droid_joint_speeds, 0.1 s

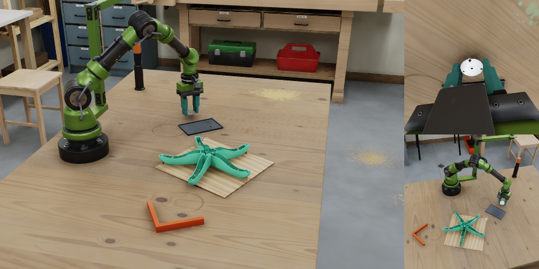R joints -31 44 32 93 -45 60 -77, 276 374 31, 0 0 -100, 71 70 0, 40. Camera 789 -1380 809, -23 87 -44, 97 25 -1

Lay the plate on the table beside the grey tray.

[-0.03, 0.10, -0.05, 0.02, -0.02, -0.13, 0.08, 0.63]
